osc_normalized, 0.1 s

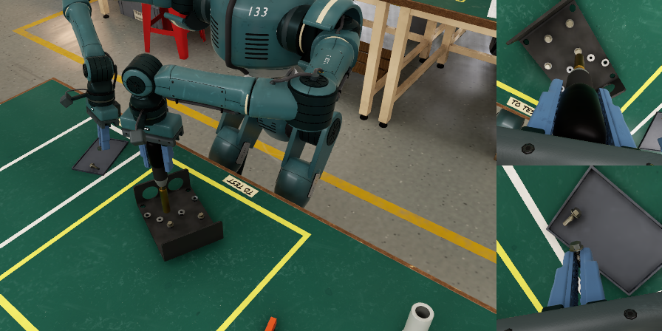R 398 -245 62, 21 5 -98, -29 -95 -11, 5. L 476 71 213, 0 -1 -100, 33 -94 1, 36. Base. Camera 961 697 867, -59 -47 -65, -62 79 -1

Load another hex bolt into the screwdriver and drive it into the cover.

[0.013, 0.048, 0.014, 0.102, -0.051, 0.160, 1.00, -0.011, -0.045, 0.079, 0.000, 0.000, 0.000, 1.00, 0.000, 0.000, 0.000]
